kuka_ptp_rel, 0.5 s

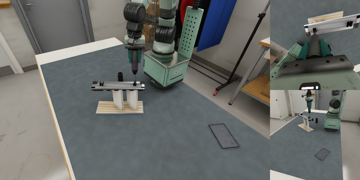R joints -32 6 -11 123 1 52 143, 326 99 1106, 0 0 -100, 84 -54 0, 37. Camera 703 676 1482, -42 -64 -65, -84 55 0

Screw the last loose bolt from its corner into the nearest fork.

GRIP(0.6)
